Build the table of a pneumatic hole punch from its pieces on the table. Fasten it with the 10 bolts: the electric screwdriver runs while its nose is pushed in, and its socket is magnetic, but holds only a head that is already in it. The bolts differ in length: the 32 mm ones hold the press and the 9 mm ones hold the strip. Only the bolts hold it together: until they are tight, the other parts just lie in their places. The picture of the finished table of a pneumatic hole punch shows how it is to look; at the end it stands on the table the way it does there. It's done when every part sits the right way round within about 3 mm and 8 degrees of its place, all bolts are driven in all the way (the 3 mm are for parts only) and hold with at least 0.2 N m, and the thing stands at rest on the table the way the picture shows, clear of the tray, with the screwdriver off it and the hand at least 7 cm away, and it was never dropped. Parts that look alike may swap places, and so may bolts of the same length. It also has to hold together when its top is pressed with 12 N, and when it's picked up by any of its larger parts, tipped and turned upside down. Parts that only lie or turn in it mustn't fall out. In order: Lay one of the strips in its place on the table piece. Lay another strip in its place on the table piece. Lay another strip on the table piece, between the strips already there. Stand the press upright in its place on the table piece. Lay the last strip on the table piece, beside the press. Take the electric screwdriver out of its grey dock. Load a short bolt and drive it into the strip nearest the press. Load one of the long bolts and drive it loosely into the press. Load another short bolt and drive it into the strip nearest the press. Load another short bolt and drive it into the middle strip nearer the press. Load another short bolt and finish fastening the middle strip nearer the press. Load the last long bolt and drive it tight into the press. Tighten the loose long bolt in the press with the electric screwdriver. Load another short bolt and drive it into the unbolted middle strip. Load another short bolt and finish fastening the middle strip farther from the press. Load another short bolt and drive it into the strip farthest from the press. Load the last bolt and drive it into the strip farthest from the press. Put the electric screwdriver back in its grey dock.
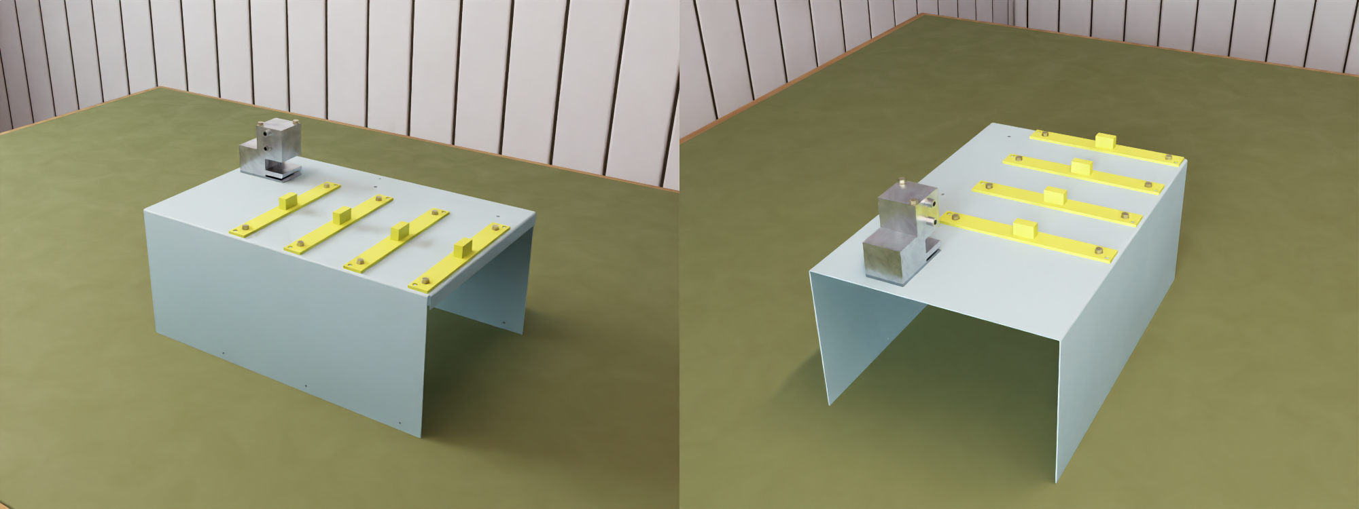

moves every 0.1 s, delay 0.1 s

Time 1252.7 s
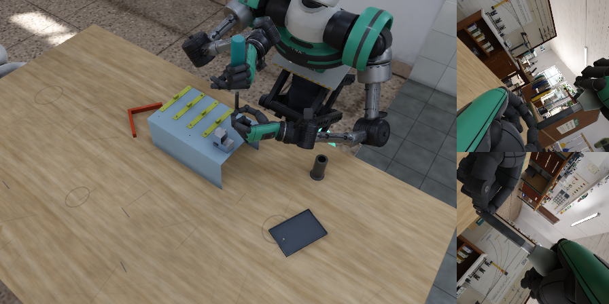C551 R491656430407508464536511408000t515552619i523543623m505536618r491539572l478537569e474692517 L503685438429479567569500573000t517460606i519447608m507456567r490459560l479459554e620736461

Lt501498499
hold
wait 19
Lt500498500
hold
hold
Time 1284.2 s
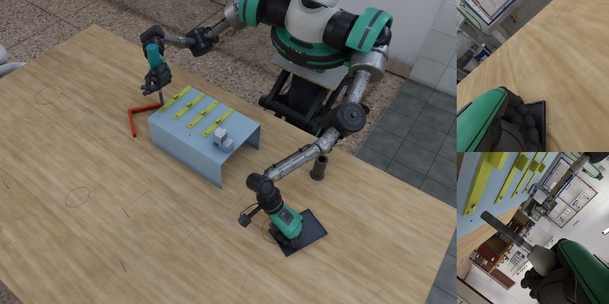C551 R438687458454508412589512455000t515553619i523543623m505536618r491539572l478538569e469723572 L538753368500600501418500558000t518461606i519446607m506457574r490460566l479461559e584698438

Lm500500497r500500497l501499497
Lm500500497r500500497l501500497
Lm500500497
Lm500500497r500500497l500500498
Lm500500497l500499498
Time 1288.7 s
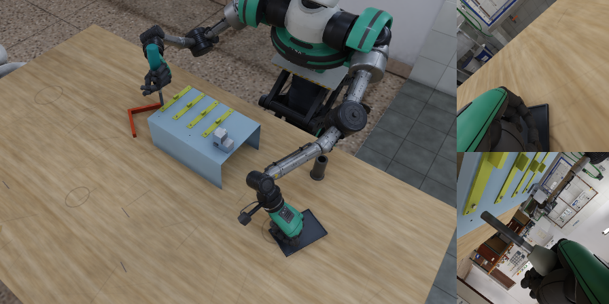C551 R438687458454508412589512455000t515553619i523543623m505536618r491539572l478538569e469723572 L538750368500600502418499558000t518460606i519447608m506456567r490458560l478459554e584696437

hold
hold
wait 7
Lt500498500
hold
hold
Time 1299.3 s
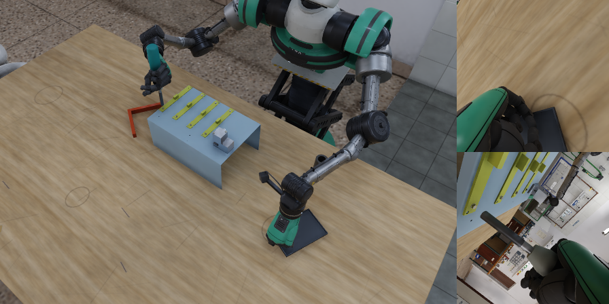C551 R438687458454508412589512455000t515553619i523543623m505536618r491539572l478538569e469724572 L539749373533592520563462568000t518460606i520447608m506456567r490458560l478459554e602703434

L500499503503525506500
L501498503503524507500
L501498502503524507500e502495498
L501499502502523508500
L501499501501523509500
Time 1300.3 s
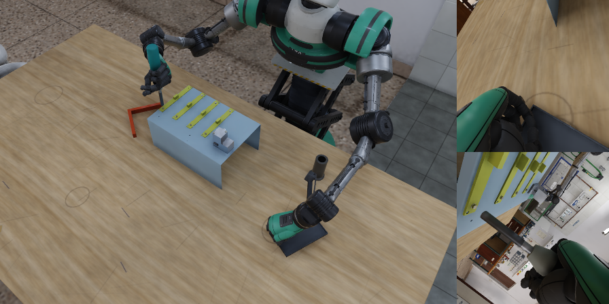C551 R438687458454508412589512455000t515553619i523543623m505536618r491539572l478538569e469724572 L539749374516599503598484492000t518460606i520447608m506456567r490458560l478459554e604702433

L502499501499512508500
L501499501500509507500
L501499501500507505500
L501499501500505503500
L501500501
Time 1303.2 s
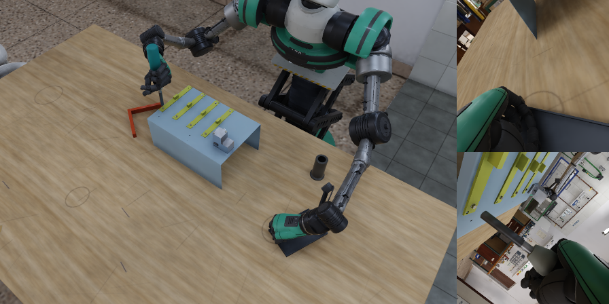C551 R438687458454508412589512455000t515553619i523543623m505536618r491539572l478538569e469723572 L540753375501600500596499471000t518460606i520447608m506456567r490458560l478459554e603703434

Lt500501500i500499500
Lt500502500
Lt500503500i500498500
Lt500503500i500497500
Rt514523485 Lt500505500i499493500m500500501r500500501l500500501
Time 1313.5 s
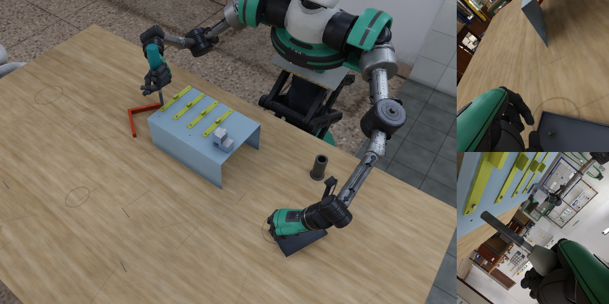C551 R438687458454508412589512455000t515553619i522543623m505536618r491539572l478538569e469724572 L539741372500600499596500471002t518466606i518440607m506457574r490460566l479461560e607688429

L502510503500502500500
L502518505500504500500
L502521505500504500500
L501519505500503500500
L501513503
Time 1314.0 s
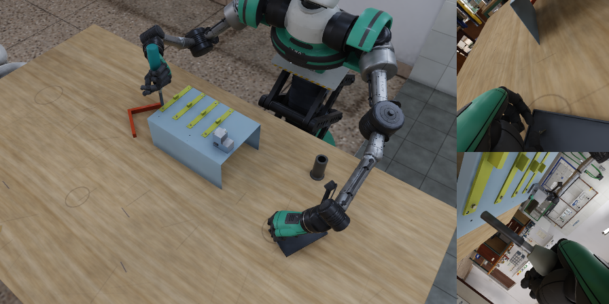C551 R438687458454508412589512455000t515553619i522543623m505536618r491539572l478538569e469724572 L539748373500600499594499467002t518466606i518440607m506457574r490460566l479461560e606691430

L501506501
hold
hold
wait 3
L500501501
L500502501
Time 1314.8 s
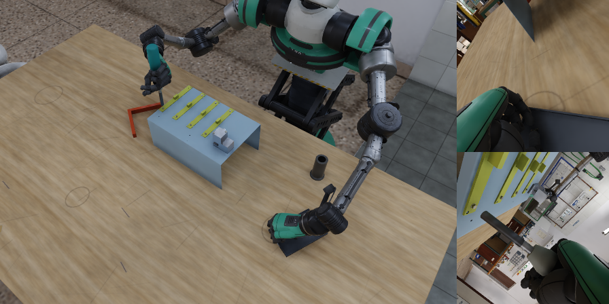C551 R438687458454508412588512455000t515553619i522543623m505536618r491539572l478538569e469724572 L540752374500600499594499466002t518466606i518440607m506457574r490460566l479461560e606693430

L500503501
L500503500
L500503501
L500499500
hold
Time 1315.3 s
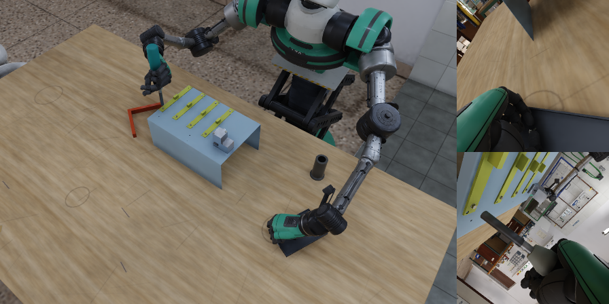C551 R438687458454508412588512455000t515553619i522543623m505536618r491539572l478538569e469724572 L539753374500600499594500466002t518466606i519441607m506457574r490460566l479461560e605693430

L500499500i500499501
Li500500501
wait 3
Li499500500
L500501501
L500503501
Lt500496500i501505500
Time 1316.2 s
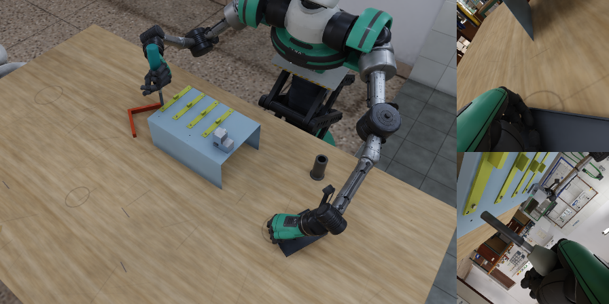C551 R438687458454508412589512455000t515553619i522543623m505536618r491539572l478538569e469724572 L539753374500600499594499466002t518466606i518441608m506457574r490460566l479461560e605693430

hold
hold
L501503500t500498500i500504500
Li500504501
Lt500498500
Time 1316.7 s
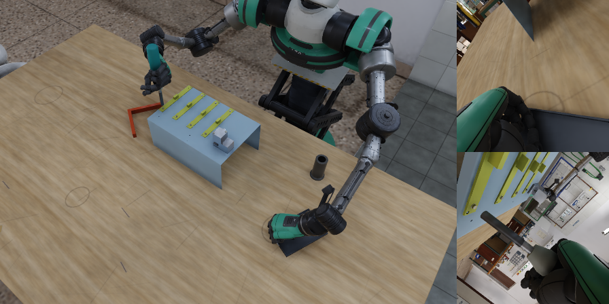C551 R438687458454508412588512455000t515553619i522543623m505536618r491539572l478538569e469724572 L539753374500600499594500466000t518461606i519447607m506457574r490460566l479461560e605693430

Lt500501499i500499500
Lt500498498i500501498m500500498r500500499l500500498
Lt500497498i500502498m500500497r500500497
Lm500500497l500500497
Lm500500497r500500497
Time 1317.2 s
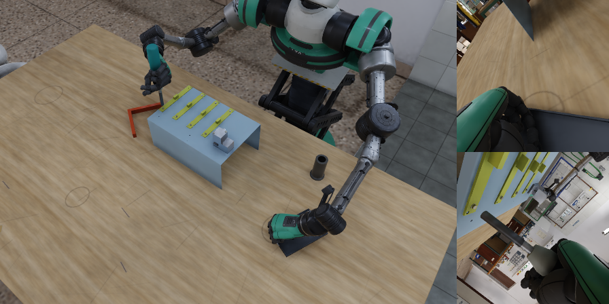C551 R438687458454508412589512455000t515553619i522543623m505536618r491539572l478538569e469724572 L539753374500600499594500466000t518461605i519447606m506456572r490460564l479461558e605693430

Lm500500497r500500497l501500498
Lm500500497r500500497l501499498
Lm500500497r500500497l501499498
Lm500500497r500500497l500500498
Lm500500497r500499497l500500498
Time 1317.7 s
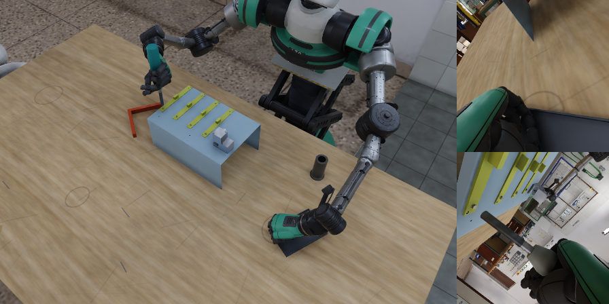C551 R438687458454508412589512455000t515553619i522543623m505536618r491539572l478538569e469724572 L539753374500600499594500466000t518461605i519447606m507456567r490460560l479460554e605693430

Lm500500497l500500498
Lm500499498
Lr499499499l500499499
hold
Lr499499499
hold
hold
Lr500499500
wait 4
Lt500498500
hold
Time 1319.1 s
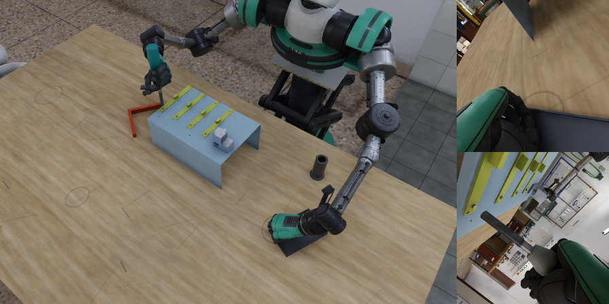C551 R438687458454508412588512455000t515553619i522543623m505536618r491539572l478538569e469724572 L539753374500600499594500466000t518461605i519447606m507455564r490457557l478459552e605693430

hold
Rt513523485
hold
Lt500499499
L502498500
L502494500t500499500r500500501
L501490500m500500501l500500501
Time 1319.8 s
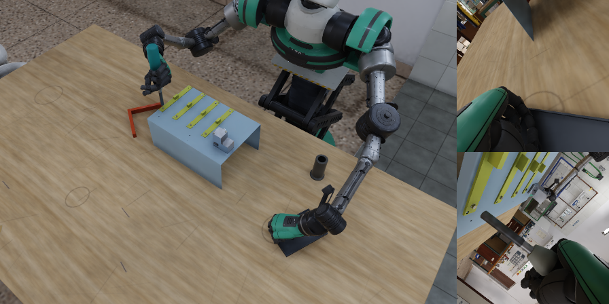C551 R438687458454508412589512455000t515553619i522543623m505536618r491539572l478538569e469724572 L539753374500600499594499466000t518461605i519447607m507455564r490457557l478459552e605693430

L500489500
L500493500m500500502r500501501
L500497500
Ll501501501
Lr500500501
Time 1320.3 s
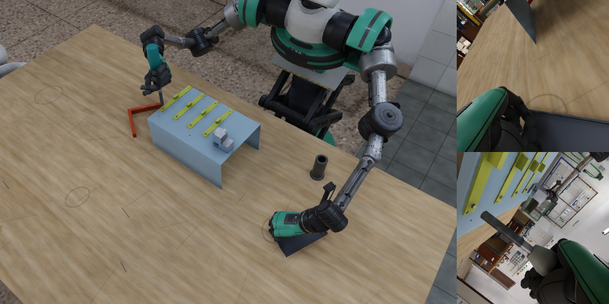C551 R438687458454508412589512455000t515553619i522543623m505536618r491539572l478538569e469724572 L539750374500600499594499466000t518461606i519447607m507455566r490458558l478459553e606692430

Lt500499500m500501501
hold
hold
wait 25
L502499501500501500500
L511500505500507500500
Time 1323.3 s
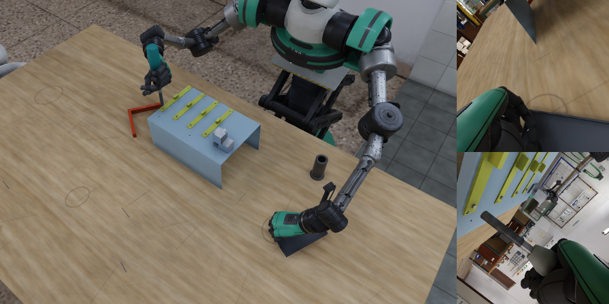C551 R438687458454508412589512455000t515553619i522543623m505536618r491539572l478538569e469724572 L539750374500600499594499466000t518461606i519447607m507456567r490458559l479460554e606692430

L523500510500515500500
L532500515500521501500
L535499518501524501500
L534499518501524500500
L530498515501521499500
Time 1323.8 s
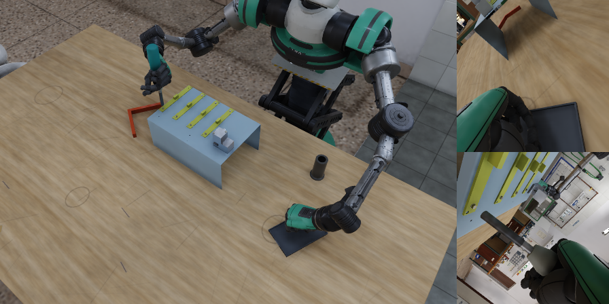C551 R438687458454508412589512455000t515553619i522543623m505536618r491539572l478538569e469724572 L553750380499600499579500438000t518461606i519447607m507456567r490458559l479460554e614693430

L519500509501513499500
L507503504
L501505501500501500500
L500505501500500500500
Ri492481488 L500503501
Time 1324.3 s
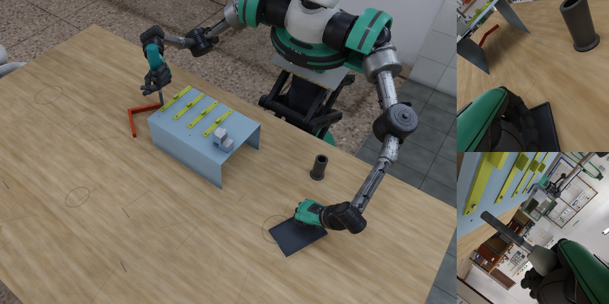C551 R438687458454508412589512455000t515553619i522543623m505536618r491539572l478538569e469724572 L559751383499600499568500427000t518461606i519447607m507456567r490458559l479460554e617694430

hold
hold
Ri492480487
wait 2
L500500500
L500501500
L501503501
L501504501
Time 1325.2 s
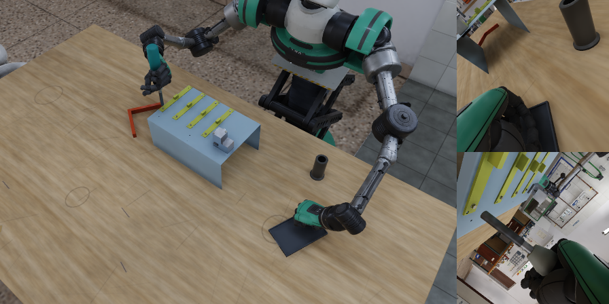C551 R438687458454508412588512455000t515553619i522543623m505536618r491539572l478538569e469724572 L559752383499600499568500427000t518461606i519447607m507456567r490458559l479460554e617694430

L501503500
L501503499
L501499500
hold
hold
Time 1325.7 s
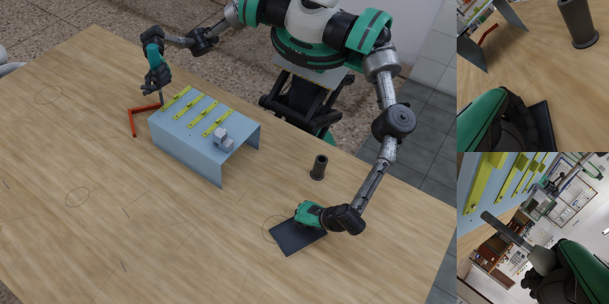C551 R438687458454508412588512455000t515553619i522543623m505536618r491539572l478538569e469724572 L559753383499600499568500427000t518461606i519447607m507456567r490458559l479460554e617695430

hold
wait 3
Ri492481488 L500500500i500502499
Lt500499500i500501500
Lt500501500i500499500
Ri492480487 Lt500502500i500498500
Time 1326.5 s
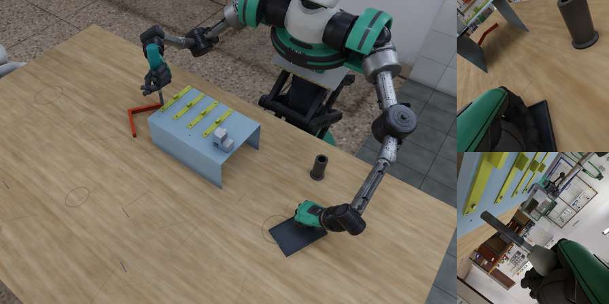C551 R438687458454508412589512455000t515553619i523543623m505536618r491539572l478538569e469724572 L559753383499600499568500427000t518461606i519447607m507456567r490458559l479460554e617695430

Lt500503500i500497500
Lt500503500i499497500
Lt500503500i499496500
Li499496500
Ri492481488
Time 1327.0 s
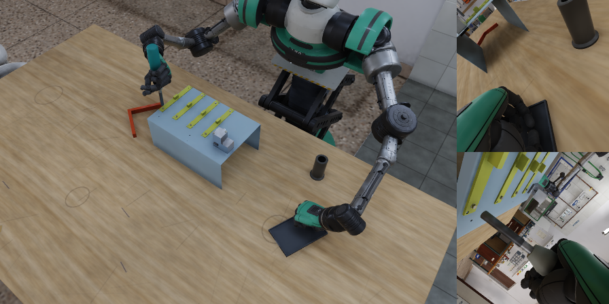C551 R438687458454508412588512455000t515553619i522543623m505536618r491539572l478538569e469724572 L559753383499600499568500427000t518464606i519444607m507456567r490458559l479460554e617695430

Li500499500
Li500501500
Ri492480487
hold
hold
hold
Ri492481488
hold
hold
Ri492480487
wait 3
Ri492481488
hold
L500495500
Ri492480487 L501490500
L501480500i500499500m500500502r500500502l500500502
L500471501i500498501
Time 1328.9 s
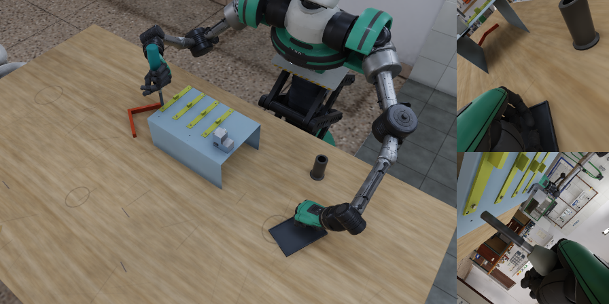C551 R438687458454508412589512455000t515553619i523543623m505536618r491539572l478538569e469724572 L559751383499600499568500427001t518465606i519442607m507456567r490458559l479460554e617694430

L500463501m500500502
Ri492481488 L501457500m500500502r500500502l500500502
L501457501m500500505
L500459501r500500502l500500502
Ri492480487 L499468501m499500504r500500502l500500502
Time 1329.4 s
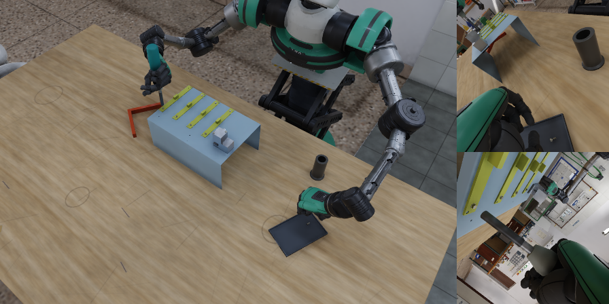C551 R438687458454508412588512455000t515553619i523543623m505536618r491539572l478538569e469724572 L559733383499600499568500427002t518465606i519441608m507457570r490458562l478460557e620688429

L499478501r500500502
L500489500e500492499
L501495500r500501502l501501501
Ri492481488
hold
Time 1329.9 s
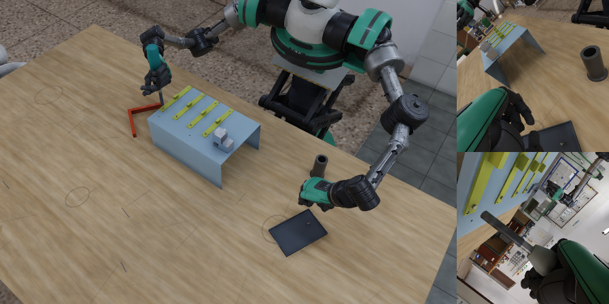C551 R438687458454508412589512455000t515553619i522542623m505536618r491539572l478538569e469724572 L559723383500600499568500427002t518465606i519440608m506457574r490459565l478460559e620684428

hold
Ri492480487
hold
L500500501500499499500
L501500501500498498500
Ri492481488 L503500502501496496500
L504500502501494493500
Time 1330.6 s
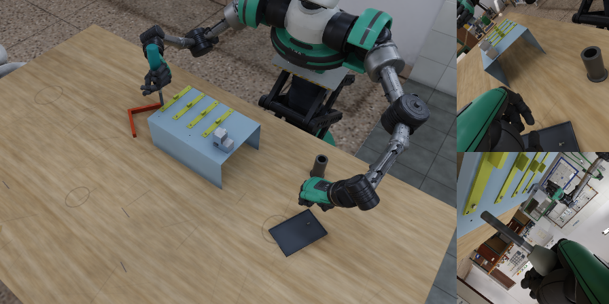C551 R438687458454508412588512455000t515553619i522542623m505536618r491539572l478538569e469724572 L559723383502600500570499428002t518465606i519440608m506457574r490459566l479461559e620684428

L504500503502492491500
Ri492480487 L504500504502489489500
L505501505502487487500
L506501505501485486500
L507501506501483485500
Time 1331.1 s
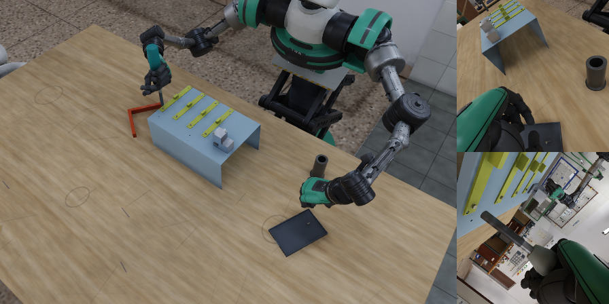C551 R438687458454508412588512455000t515553619i522542623m505536618r491539572l478538569e469724572 L562723385520598505580486442002t518465606i519440608m506457574r490459566l479461559e621683428

Ri492481488 L507501506500480483500
L506500506499478482500
L505500507499476482500
Ri492480487 L505500507498473482500
L505501506496471482500e504501501
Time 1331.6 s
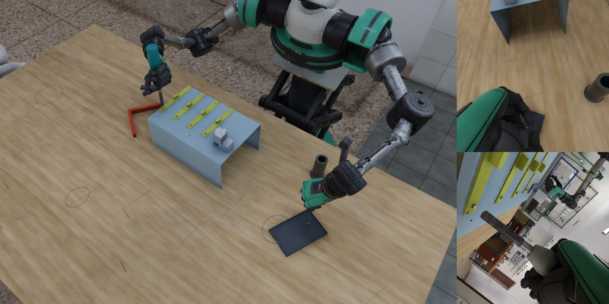C551 R438687458454508412589512455000t515553619i523543623m505536618r491539572l478538569e469724572 L566723389545588517588459475002t518465606i519440608m506457574r490459566l479461559e623682428

L504502506494470482500
L503502506492469483500
Ri492481488 L502502505490467484500
L502502504489466486500
L501503503488465488500
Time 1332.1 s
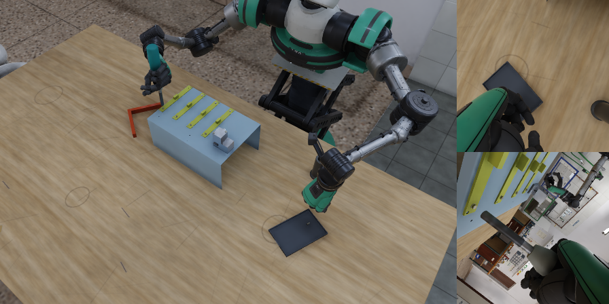C551 R438687458454508412589512455000t515553619i523543623m505536618r491539572l478538569e469724572 L567724393555575535570435529002t518465606i519440608m506457574r490459566l479461559e625681429

Ri492480487 L500503502486465490500
L499504501484465491500
L499503500483466493500e506496501
L499503499482467496500
Ri492481488 L498502497481467498500
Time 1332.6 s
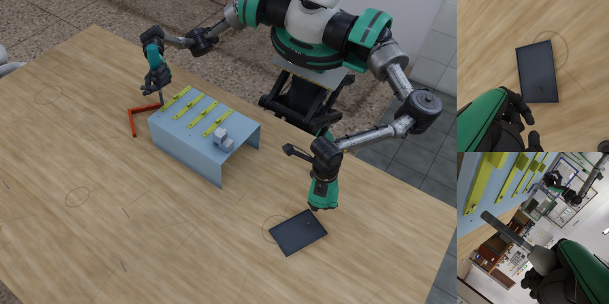C551 R438687458454508412589512455000t515553619i522542623m505536618r491539572l478538569e469724572 L566726393544578545530440574002t518465606i519440608m506457574r490459566l479461559e628681429

L498502497481468500500e505497501
L498501496481470502500
Ri492480487 L498499495481472504500
L498499496482474505500e505498501
L498498496482476506500
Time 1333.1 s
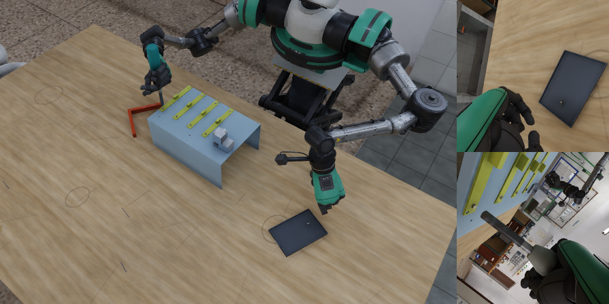C551 R438687458454508412589512455000t515553619i522543623m505536618r491539572l478538569e469724572 L564728390517593532479472594002t518465606i519440608m506457574r490459566l479461559e631680430

Ri492481488 L498497496483478507500
L498496496484480508500e504498502
L499496497485482508500
Ri492480487 L499495497487484508500
L499497498489486508500e503499500
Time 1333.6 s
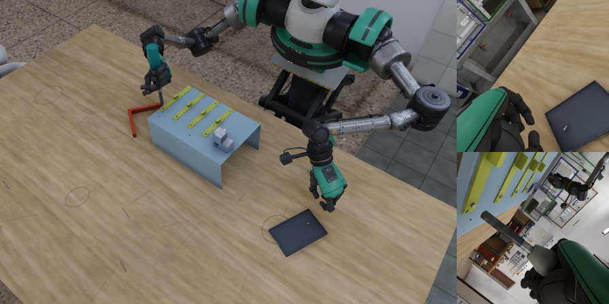C551 R438686458454508412588512455000t515553619i523543623m505536618r491539572l478537569e469723572 L562726386496600506448493585002t518465606i519440608m506457574r490459566l479461559e634679431

L499495498490488507500
Ri492481488 L499496499491490506500
L499496499493492505500
L500497500495495504500
Ri492480487 L500498500497497503500
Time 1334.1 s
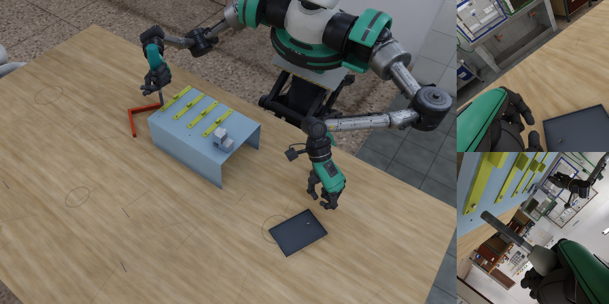C551 R438687458454508412588512455000t515553619i523543623m505536618r491539572l478537569e469724572 L561725384485598488433499574002t518465606i519440608m506457574r490459566l479461559e635679431

hold
hold
Ri492481488
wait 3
Ri492480487
hold
hold
Ri492481488 L501504500
L501510500
L501519500e500502500
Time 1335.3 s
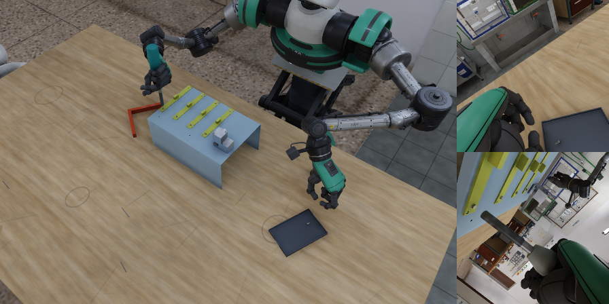C551 R438687458454508412589512455000t515553619i522542623m505536618r491539572l478537569e469724572 L561725384484598486432499573002t518465606i519440608m506457574r490459566l479461559e635679431

L501525500499500500500
Ri492480487 L501529501
L501530501
L501523500
Ri492481488 L501514500
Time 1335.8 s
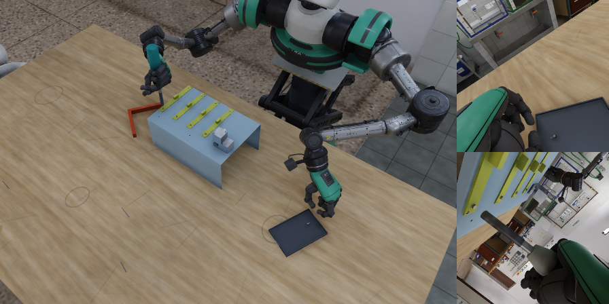C551 R438687458454508412589512455000t515553619i522542623m505536618r491539572l478537569e469724572 L561738384484598486432499573002t518465606i519440608m506457574r490459566l479461559e635683431

L501506500
hold
hold
Ri492480487
hold
hold
Ri492481488
hold
hold
hold
Ri492480487
hold
hold
Ri492481488
hold
hold
hold
Rt512522486i492480487
hold
hold
Ri492481488
hold
hold
hold
Ri492480487
hold
hold
Ri492481488
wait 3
Ri492480487
hold
hold
Ri492481488
hold
L500502500
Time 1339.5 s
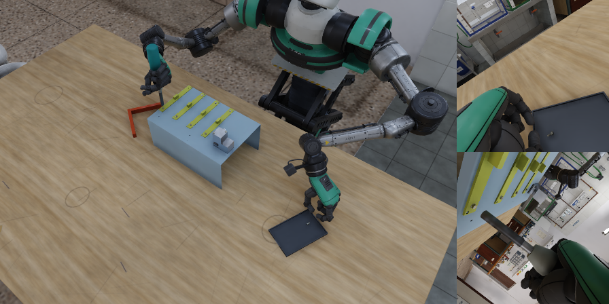C551 R438687458454508412589512455000t515553619i522543623m505536617r491539572l478537569e469724572 L561742384484598486432499573002t518465606i519440608m506457574r490459566l479461559e635684431

L499507498
Ri492480487 L497514496500502500500
L495520495500503500500
L495520496
Ri492481488 L496516498
